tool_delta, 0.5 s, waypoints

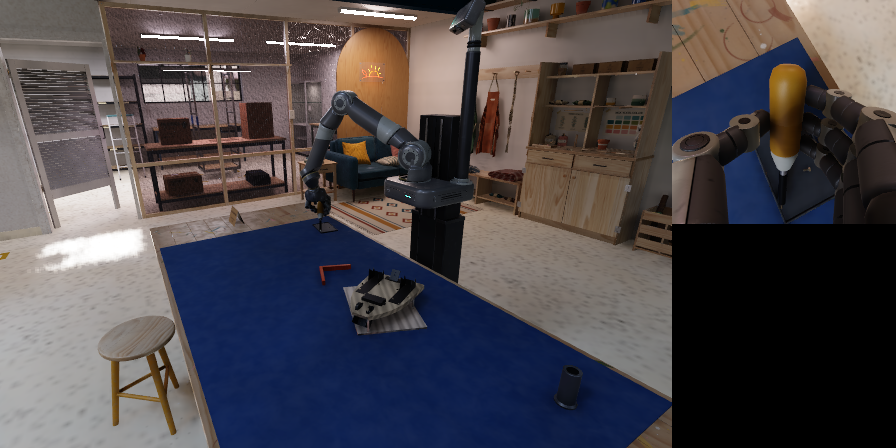R -102 601 1966, 13 82 55, 99 -11 -6, 28, tips 0 -24 174, 30 27 178, 0 27 178, -30 27 178. Base. Camera 690, -1 33 94, 100 2 0

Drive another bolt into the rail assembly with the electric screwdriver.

R487507492500500500485t500524489i500486496m500487496r500488496 B500500500
